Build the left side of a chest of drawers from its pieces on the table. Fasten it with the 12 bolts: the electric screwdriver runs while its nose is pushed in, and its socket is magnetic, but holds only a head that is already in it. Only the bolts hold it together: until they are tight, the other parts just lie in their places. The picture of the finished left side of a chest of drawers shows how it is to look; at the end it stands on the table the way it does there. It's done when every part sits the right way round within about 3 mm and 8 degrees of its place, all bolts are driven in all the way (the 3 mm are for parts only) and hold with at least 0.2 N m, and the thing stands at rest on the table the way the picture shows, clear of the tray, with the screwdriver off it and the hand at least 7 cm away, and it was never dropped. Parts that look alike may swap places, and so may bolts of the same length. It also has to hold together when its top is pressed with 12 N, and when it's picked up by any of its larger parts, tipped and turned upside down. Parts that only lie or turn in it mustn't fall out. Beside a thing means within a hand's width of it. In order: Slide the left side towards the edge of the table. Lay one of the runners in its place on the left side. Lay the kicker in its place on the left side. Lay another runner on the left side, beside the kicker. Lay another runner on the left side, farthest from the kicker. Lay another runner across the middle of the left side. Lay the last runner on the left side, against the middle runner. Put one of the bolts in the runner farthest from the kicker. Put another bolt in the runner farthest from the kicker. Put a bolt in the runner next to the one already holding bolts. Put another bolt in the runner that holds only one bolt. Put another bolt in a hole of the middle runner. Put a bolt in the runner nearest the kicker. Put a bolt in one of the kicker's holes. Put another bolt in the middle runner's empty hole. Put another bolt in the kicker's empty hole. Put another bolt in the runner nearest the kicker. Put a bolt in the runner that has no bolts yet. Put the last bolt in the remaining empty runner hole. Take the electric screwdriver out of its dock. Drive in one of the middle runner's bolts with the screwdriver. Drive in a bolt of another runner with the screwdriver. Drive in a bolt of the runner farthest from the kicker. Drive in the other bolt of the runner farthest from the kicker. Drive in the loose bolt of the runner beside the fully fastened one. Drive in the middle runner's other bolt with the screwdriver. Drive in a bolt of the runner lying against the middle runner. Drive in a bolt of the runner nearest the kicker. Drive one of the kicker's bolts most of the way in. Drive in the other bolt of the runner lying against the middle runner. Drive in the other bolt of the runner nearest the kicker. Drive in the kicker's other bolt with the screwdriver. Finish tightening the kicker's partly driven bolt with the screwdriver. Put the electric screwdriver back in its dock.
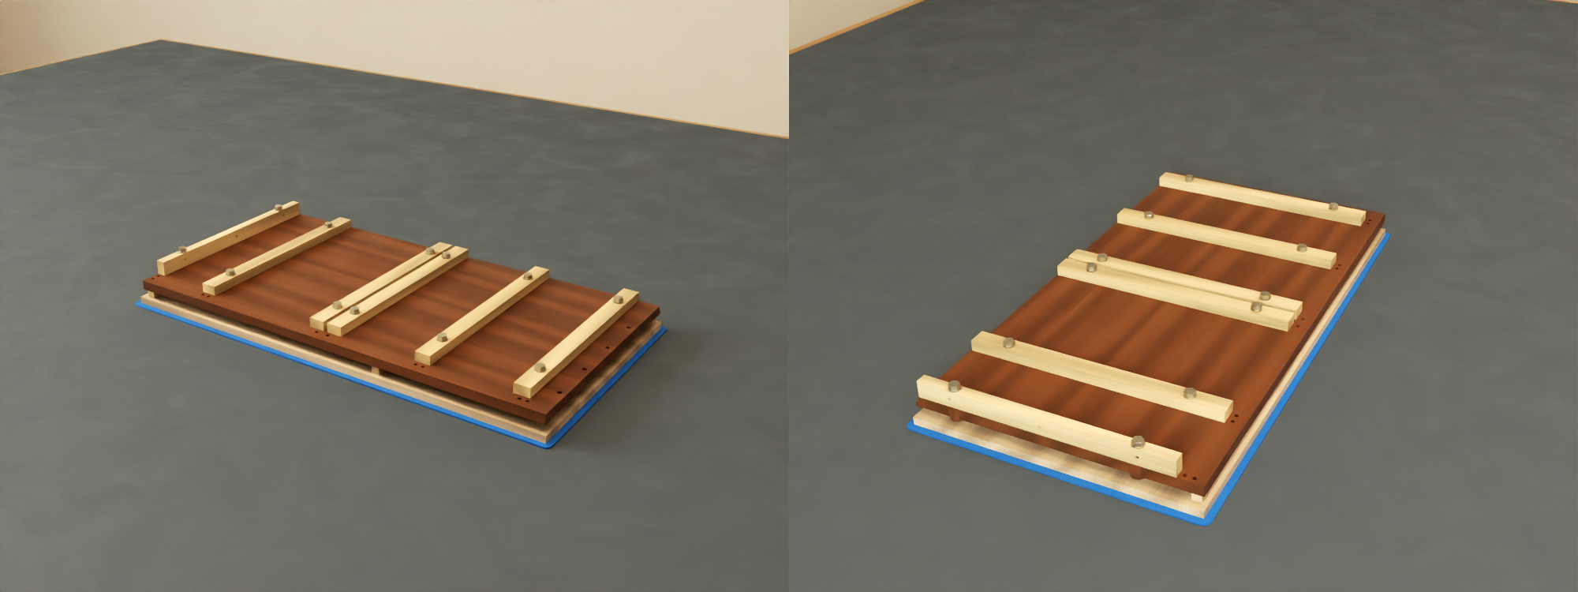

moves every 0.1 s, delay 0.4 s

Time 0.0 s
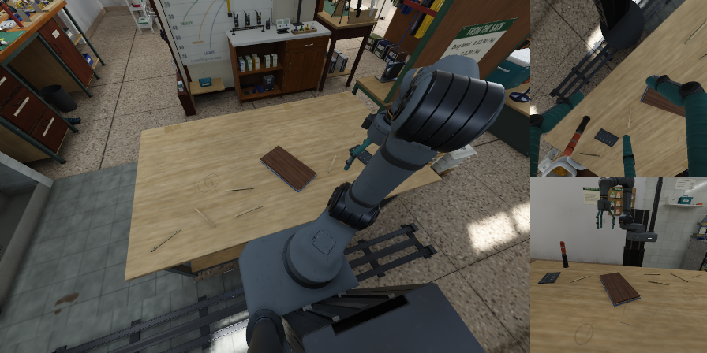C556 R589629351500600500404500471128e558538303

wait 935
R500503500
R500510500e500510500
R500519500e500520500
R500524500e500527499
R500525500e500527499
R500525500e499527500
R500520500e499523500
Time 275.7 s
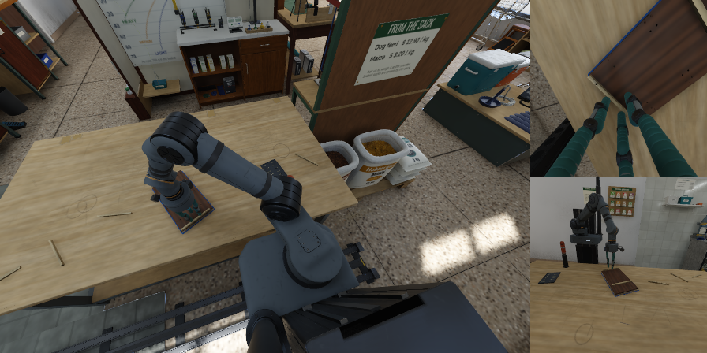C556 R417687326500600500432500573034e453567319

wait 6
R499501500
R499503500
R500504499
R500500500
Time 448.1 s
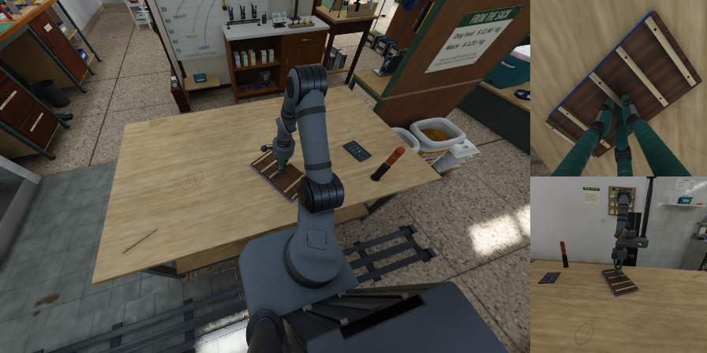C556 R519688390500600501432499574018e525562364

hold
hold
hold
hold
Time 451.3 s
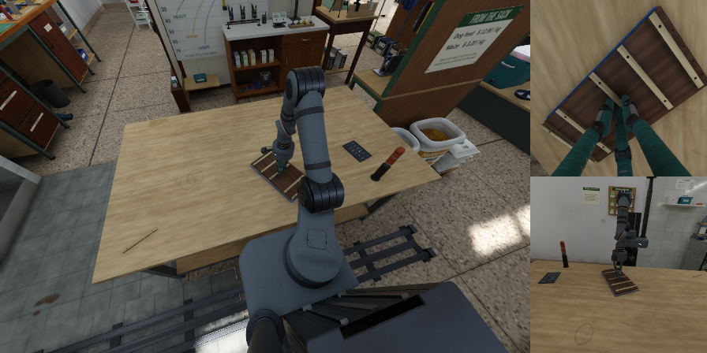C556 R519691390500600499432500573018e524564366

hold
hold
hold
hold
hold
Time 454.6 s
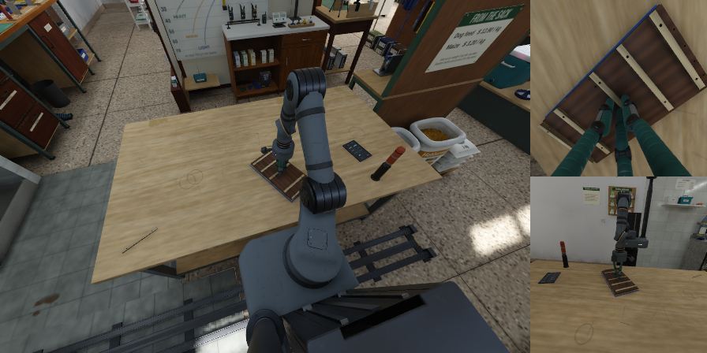C556 R519691390500600499432500573018e525564366

hold
hold
hold
hold
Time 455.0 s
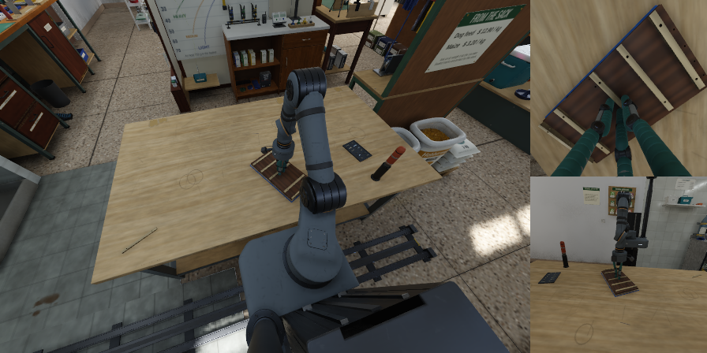C556 R519691390500600499432500573018e525564366

hold
R500500500500500500514
R500500500500500500509
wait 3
R500498500
R500494500
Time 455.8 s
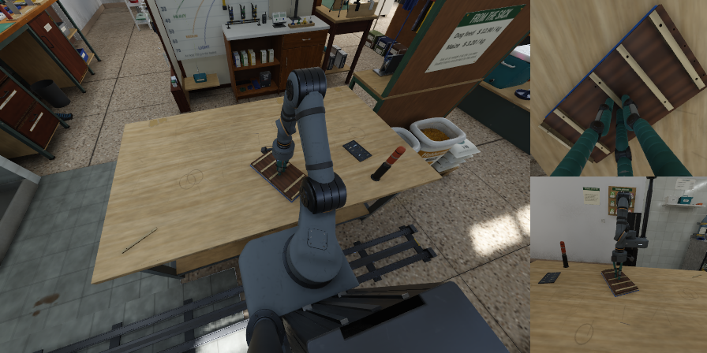C556 R519691390500600499432500573028e525564366

R501490500
R502487501500500500529
R506485503
R510482505
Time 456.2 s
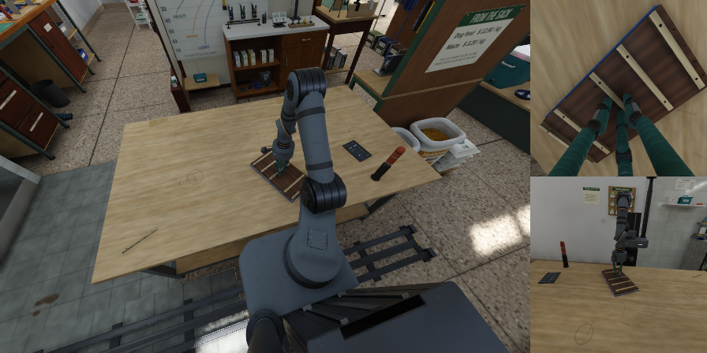C556 R519690390500600499432500573027e525563365

R514482507
R516482508
R515485508
R511490507
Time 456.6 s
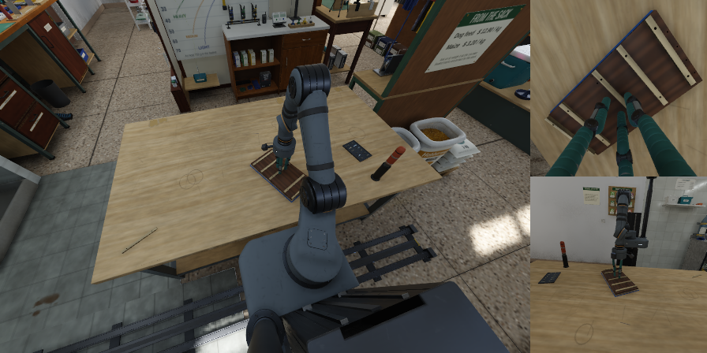C556 R521683391500600499432500573047e528559362

R507495505
hold
hold
hold
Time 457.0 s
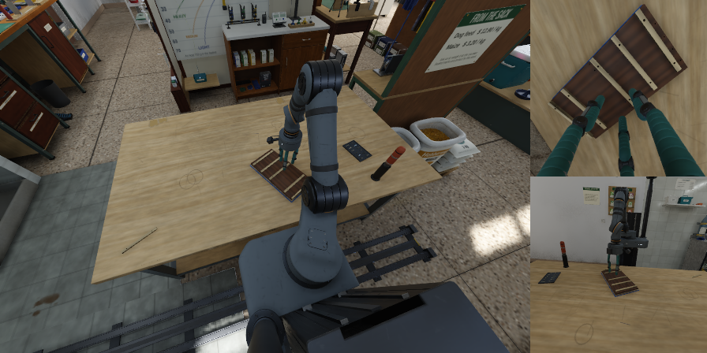C556 R527677394499600499432500573056e533557359

hold
hold
hold
hold
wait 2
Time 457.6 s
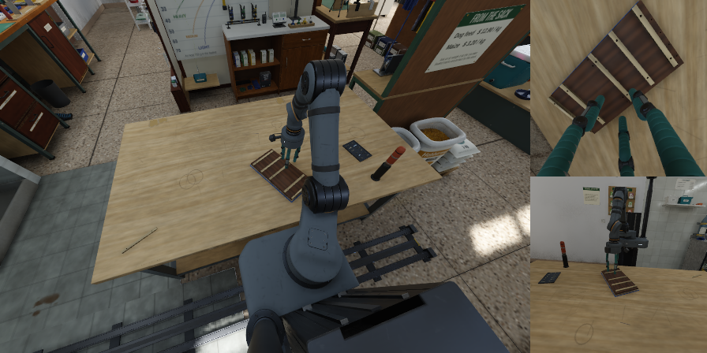C556 R528677395500600499432500573056e533557359

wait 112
B500508500
B500521500
B500530500
R496499499501500499500 B500527500
hold
R504500501
hold
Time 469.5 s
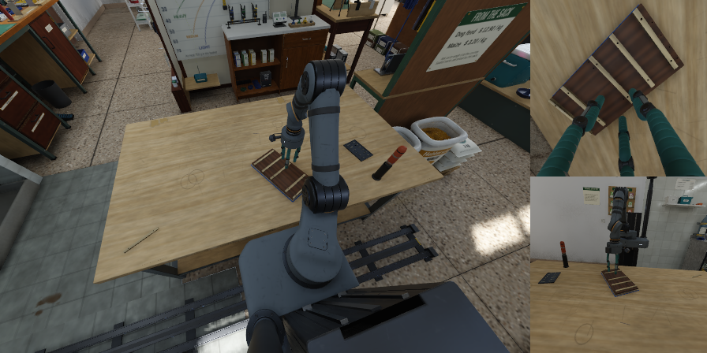C556 R527677395499600499432500573056e531557359

hold
hold
hold
hold
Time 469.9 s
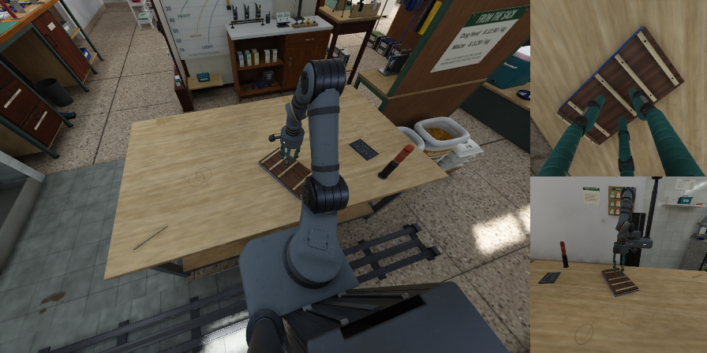C556 R528677395500600500432500573056e532556359

hold
hold
hold
hold
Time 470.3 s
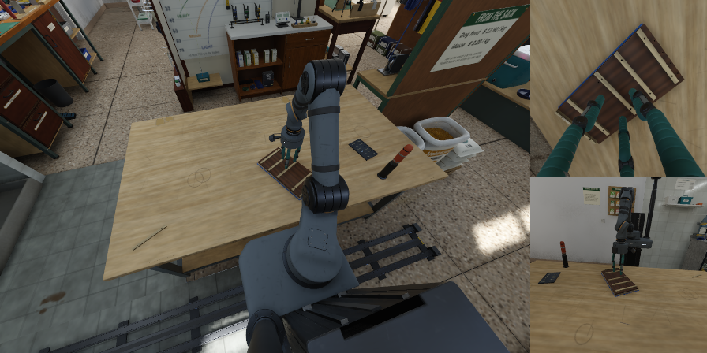C556 R528677395500600500432500573056e533556359

hold
hold
hold
hold
hold
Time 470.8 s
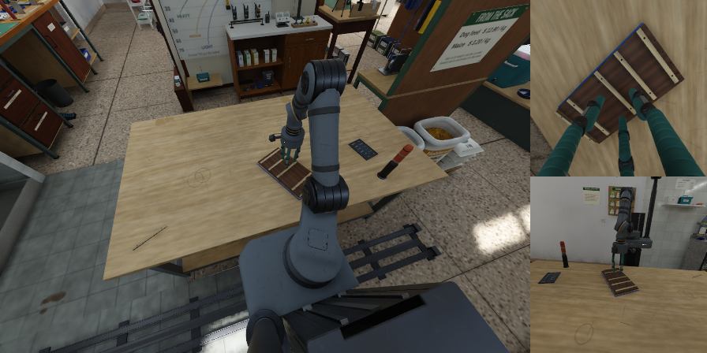C556 R528677395500600500432500573056e533556359

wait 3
R499499500500500500478
R495495497
R489491494
R479491488
R468493482
R461495478
R458497476
R457499474
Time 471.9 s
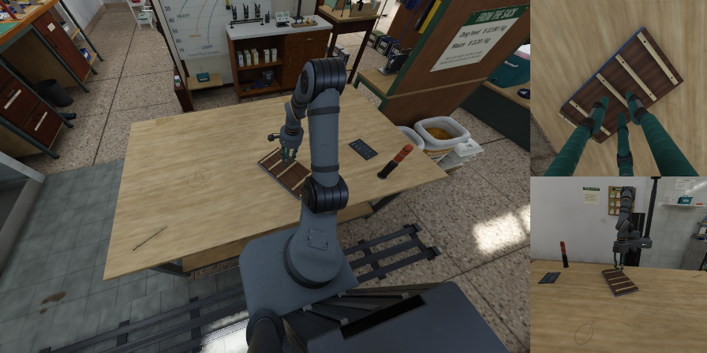C556 R523674392500600500432500573034e530554356

R457500475
R457500474
R456501473
R456502473
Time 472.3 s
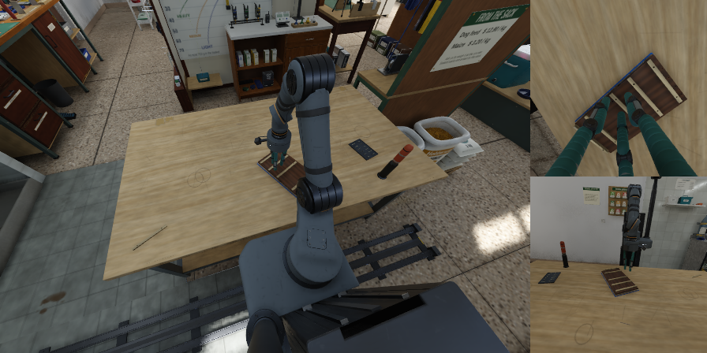C556 R508672384500600500432500573034e518550350

R456502475
R457503475
R457503474
R457503474
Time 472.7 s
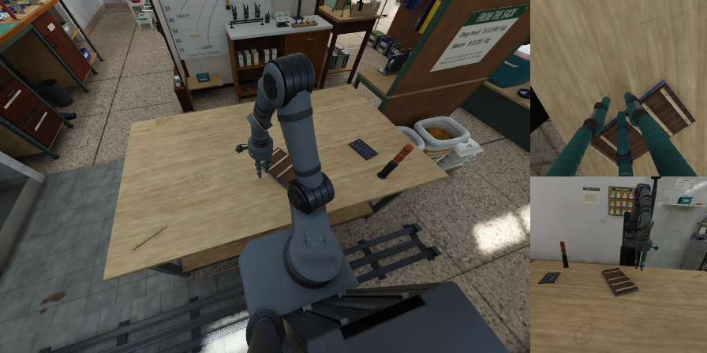C556 R486673371500600500432500573034e505549344

R458502475
R457502475
R456502475
R457502474
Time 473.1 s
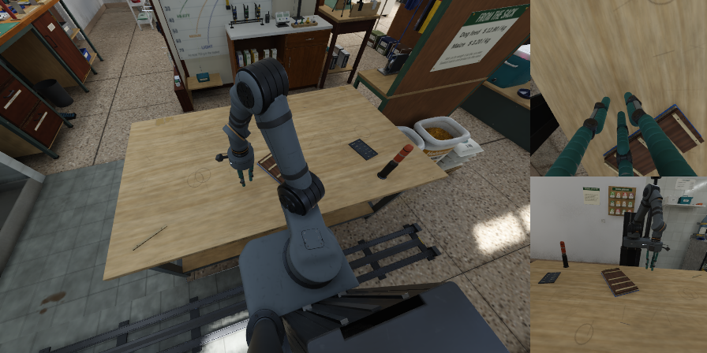C556 R468674360500600500432500573034e491550339

R457501474
R457501475
R456503476
R457504476
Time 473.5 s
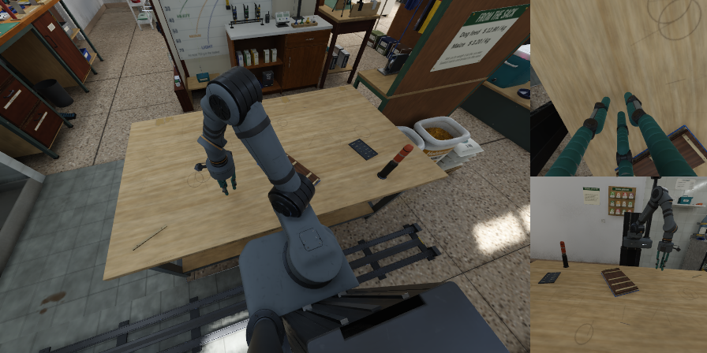C556 R449675349500600500432500573034e478552332

R457504475
R457503475
R457502475
R457502475
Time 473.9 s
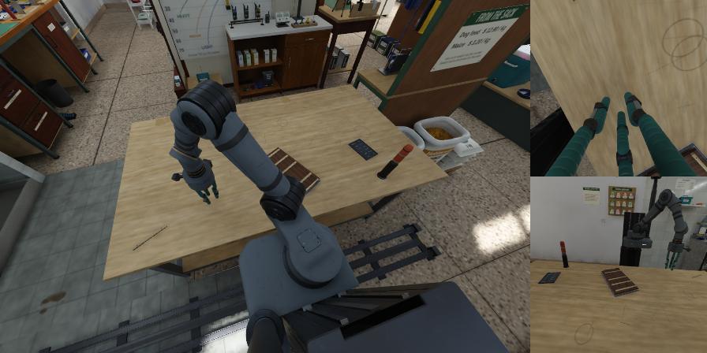C556 R431676338501600500432501573034e464556325

R457503475
R456503475
R456503475
R456504474
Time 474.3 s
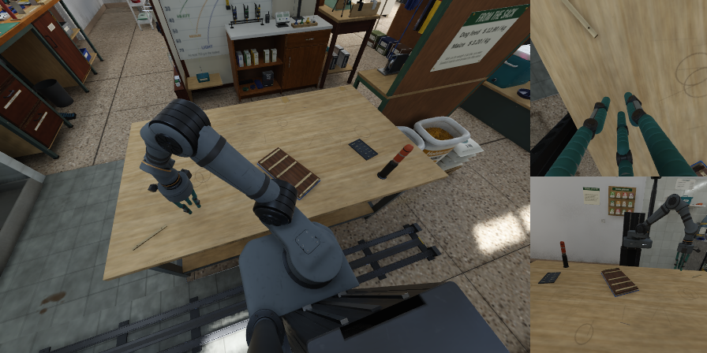C556 R414677329501600499432501573034e452561317

R456505474
R458505476
R462505478
R470506483
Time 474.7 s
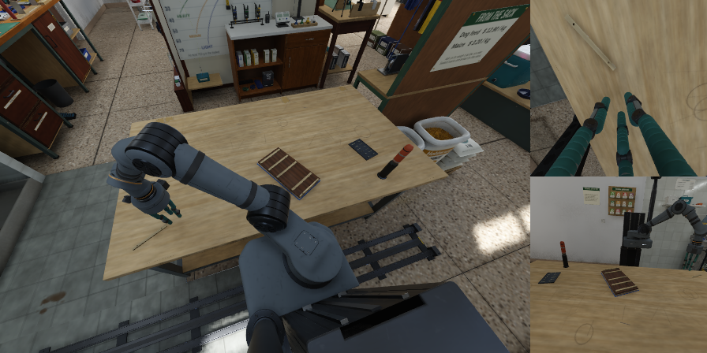C556 R395678318501600499432501573034e440570309

R478507488
R489504494
R496501498
hold
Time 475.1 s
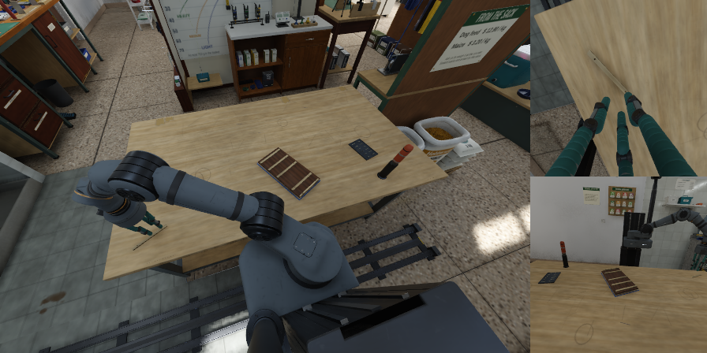C556 R377681307501600499432501573034e430581301

R500500500
hold
hold
hold
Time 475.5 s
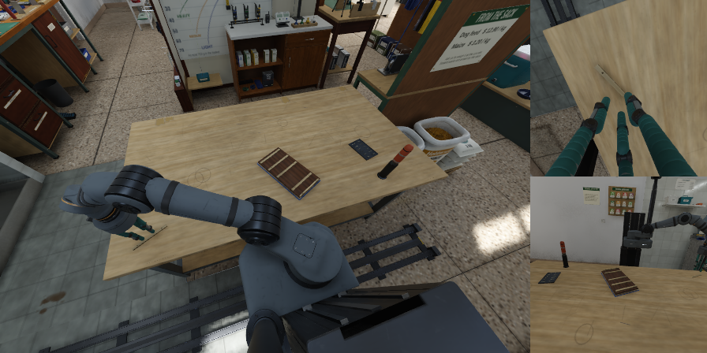C556 R374682305500600500432500573034e428584299

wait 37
R500501500
R498506499
R496512498
R494520497
R493526496
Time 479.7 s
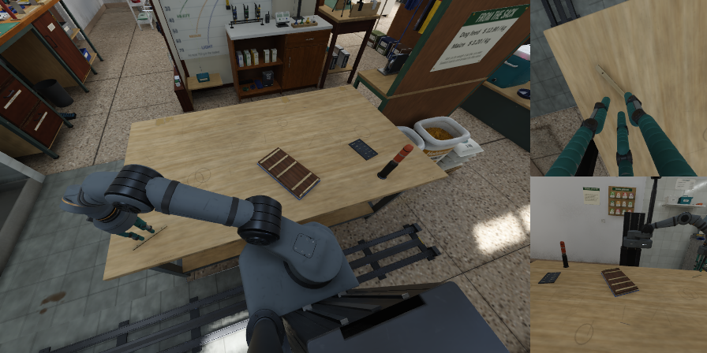C556 R374682305500600500432500573034e428584300

R495525497
R497519499
R499510500
R500503500501500501500
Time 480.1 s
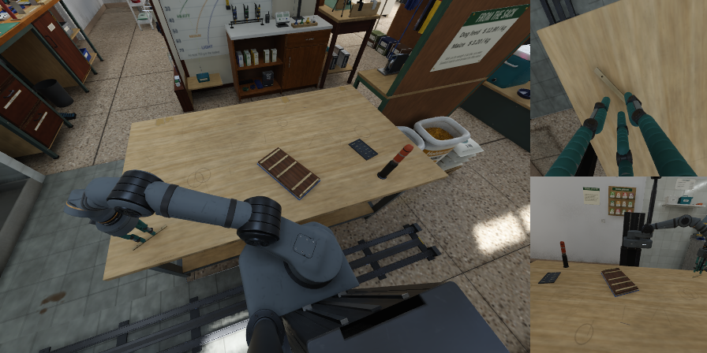C556 R372690304500600499432501573034e425591299

hold
hold
hold
hold
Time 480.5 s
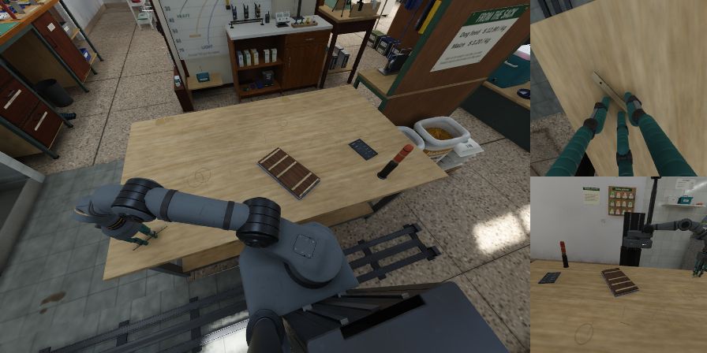C556 R372695304500600500432500573034e424594298

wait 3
R500501500
R500502500
R500503500
R500504501
R500500500
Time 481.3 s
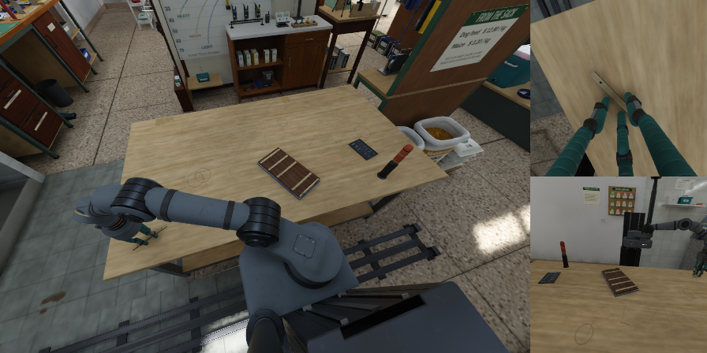C556 R372695304500600500432499573034e424594298

hold
hold
hold
hold
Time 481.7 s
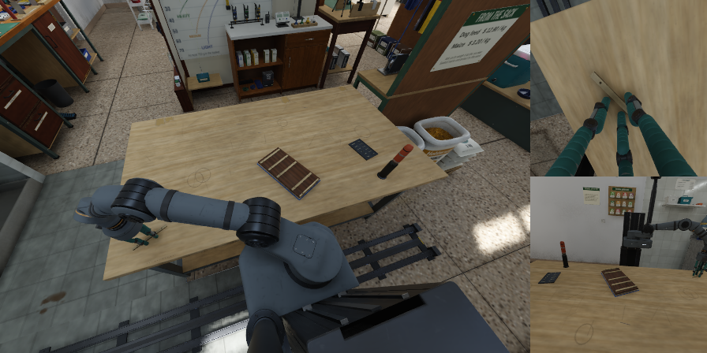C556 R372696304500600500432500573034e424595298

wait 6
R500498500
R500497500500500500480
R500497500
hold
hold
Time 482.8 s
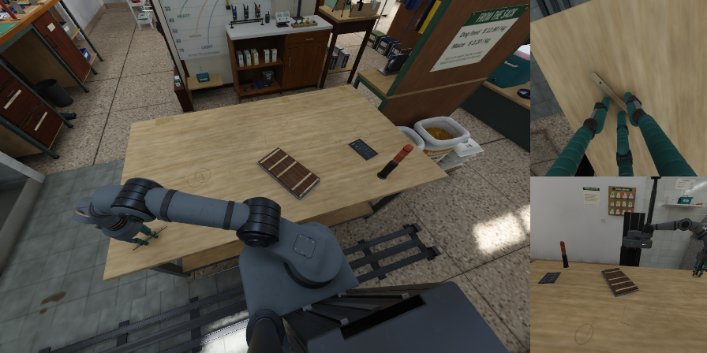C556 R372695304500600500432499573034e424594298

hold
hold
hold
hold
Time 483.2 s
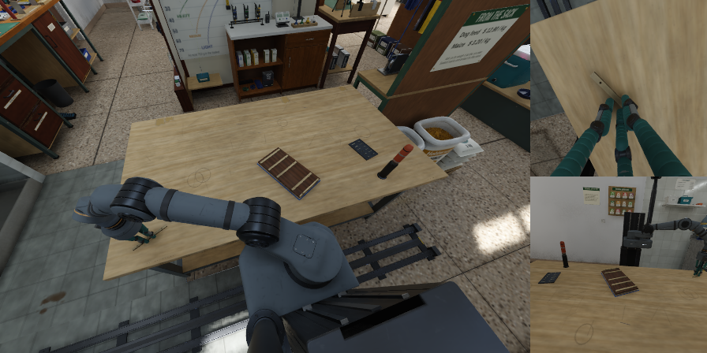C556 R372695304500600500432499573019e424594298

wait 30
R502494501
R505485501
R513478503499497500500
R523475504498493500500
R533476506495485500500
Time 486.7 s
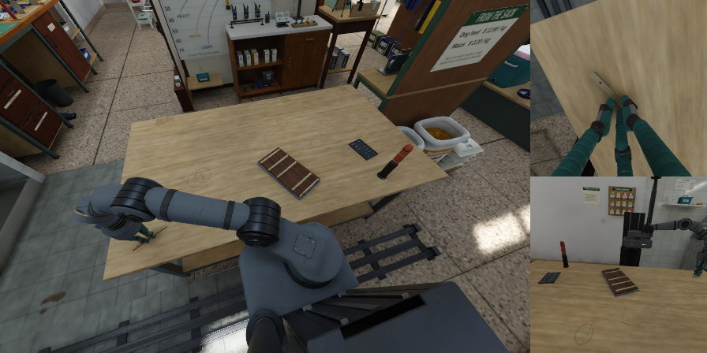C556 R372695304500600500432500573018e424593298

R540478507493476500500
R544480508491470502500
R545481507489467503500
R545482507487466505500
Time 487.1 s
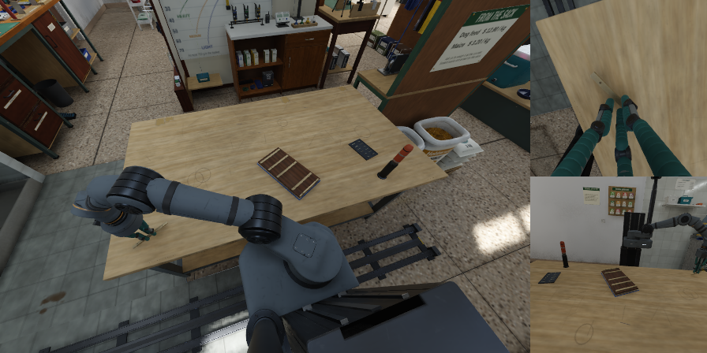C556 R379685305498600499426500568018e432579302

R545482506485467506500
R545482505483467509500
R545481504481467511500
R544481504479469514500
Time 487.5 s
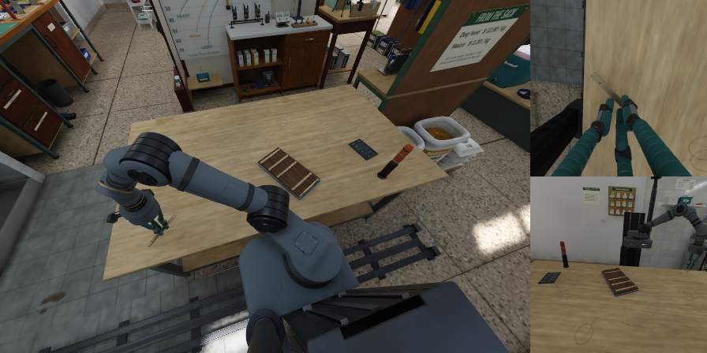C556 R397677308497599485404501529018e447566313

R544482505477470517500
R543483505476472519500
R542482504475475521500
R540482504474478522500
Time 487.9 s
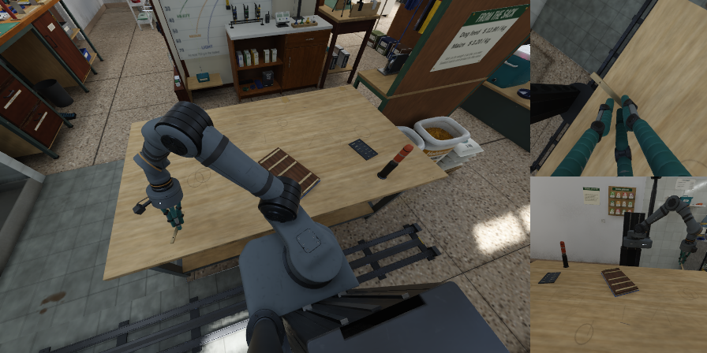C556 R419668311495590457404484478018e463561327

R539482505473480524500
R538483505471483525500
R537484504471487526500
R535486504470491526500
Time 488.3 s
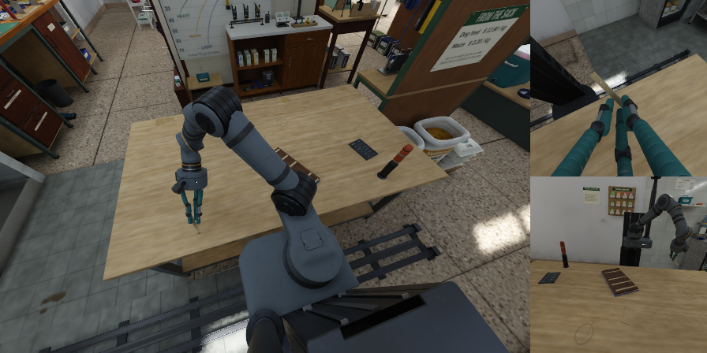C556 R435661312492572431424451458018e475566344

R534487504469493526500
R530488505469496524500
R526490505471499522500
R520493504476500518500
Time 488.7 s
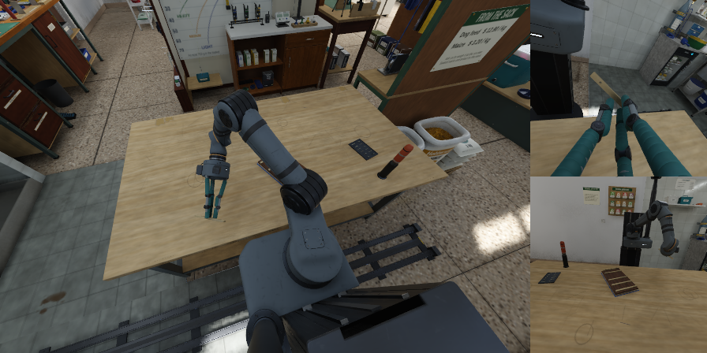C556 R451654314490535407459413472018e482582362

R514496503481501513500
R506498501489501508500
R502500500
hold
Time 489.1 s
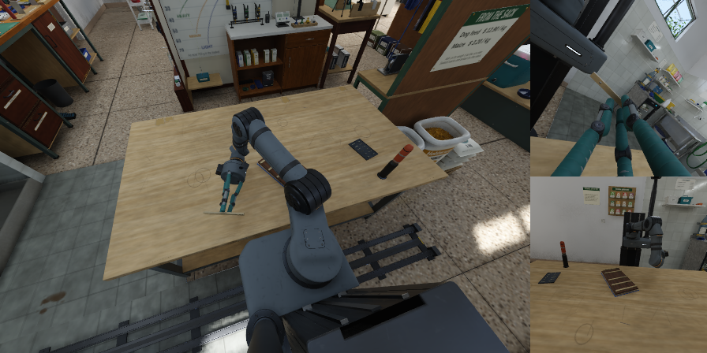C556 R465649316490486401495401514018e485604371

hold
hold
hold
hold
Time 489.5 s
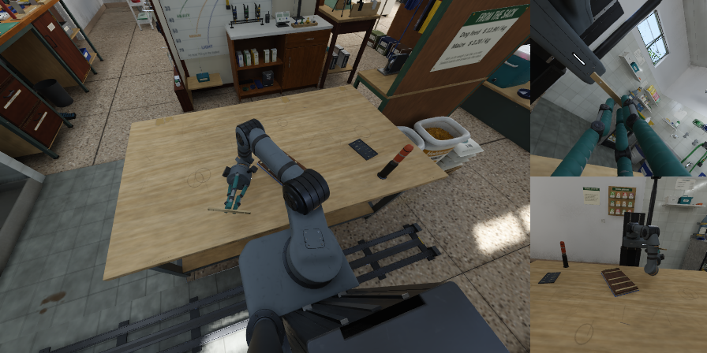C556 R467648317491476403503403524018e485610372

R500500500499500500500
hold
hold
hold
R500500500
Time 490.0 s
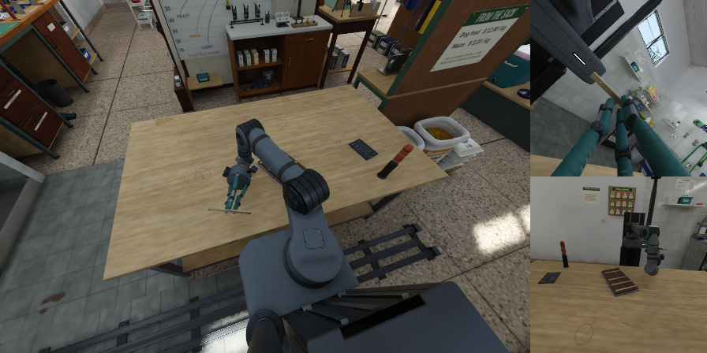C556 R467648317491476403503403524018e485611372

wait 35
R500500500501500500500
R502501502505499497500
R506502506511499492500
R511505511518499487500
R515507515523499483500
R517509519526501479500
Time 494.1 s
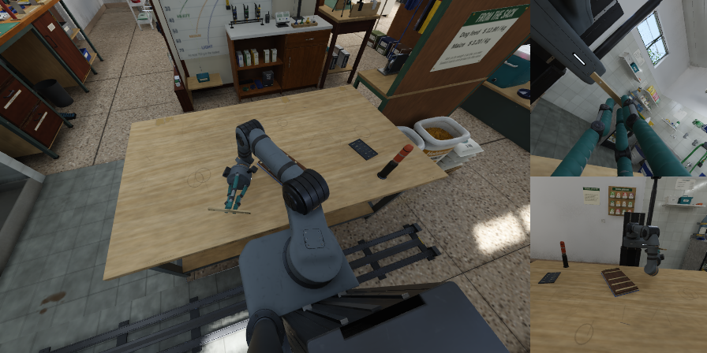C556 R467648317491477403502403523018e485609372

R496498496495500504500
R489494488
hold
hold
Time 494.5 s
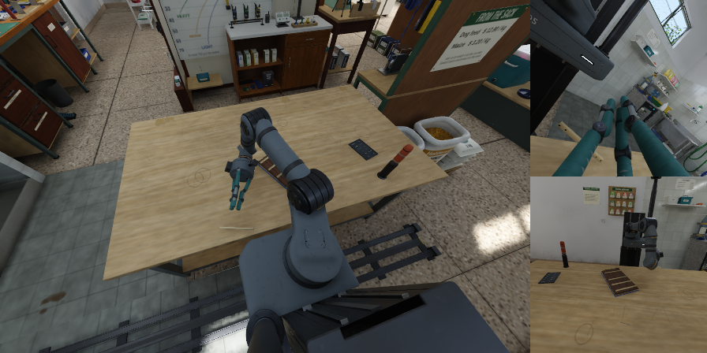C556 R472651322490506401481402496014e495591372

hold
hold
hold
hold
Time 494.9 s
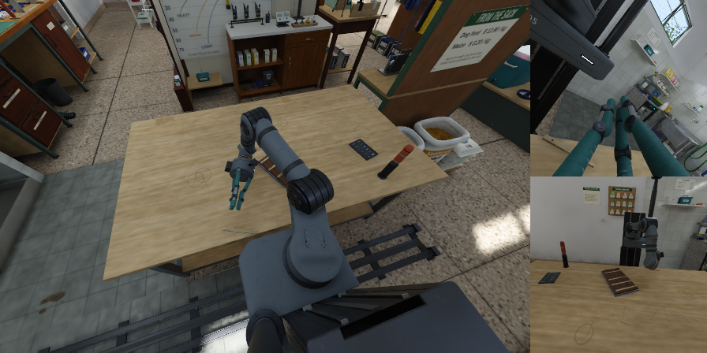C556 R470650320491497401488401505014e491599372

hold
hold
hold
hold
